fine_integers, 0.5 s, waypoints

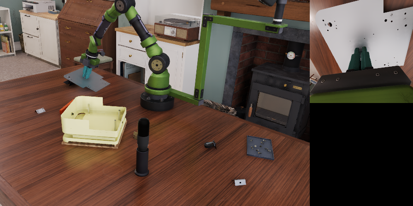R 86 -462 814, 10 -30 -95, -30 90 -31, 8. Camera 1057 870 1362, -70 -59 -40, -66 75 5
8602,-46209,81416,-4901,30102,-4851,764

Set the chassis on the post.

8727,-46101,83842,-4900,30102,-4851,4
